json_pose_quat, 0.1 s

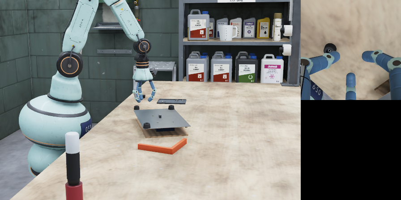R 282 102 821, 1 -1 -100, 51 -86 1, 44, tips 0 -30 146, 26 15 146, -26 15 147. Base. Camera 685 -1849 1244, -18 96 -21, 98 18 -1
{"arm": {"position": [0.282, 0.102, 0.821], "rotation": [0.007, 0.965, 0.263, 0.003], "gripper": 0.044, "thumb": [0.000, -0.030, 0.146], "index": [0.026, 0.015, 0.146], "middle": [-0.026, 0.015, 0.147]}, "base": [0.000, 0.000, 0.000]}

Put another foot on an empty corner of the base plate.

{"arm": {"position": [0.261, 0.118, 0.814], "rotation": [0.003, 0.965, 0.263, 0.001]}}
